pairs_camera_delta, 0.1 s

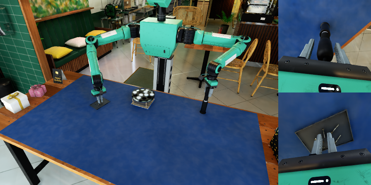R -327 73 1503, 0 84 55, -80 33 -50, 14. L 508 3 1322, 0 84 54, -12 -54 83, 54. Base. Camera 915, 0 -84 -55

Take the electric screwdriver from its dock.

R: position x=+0 y=+0 z=+0 rotation rx=+0.0 ry=+0.1 rz=-0.1 grip=-1 | L: position x=+0 y=+2 z=+2 rotation rx=-0.1 ry=+0.0 rz=+0.0 | base forward=+0 left=+0 turn_left=+0.0
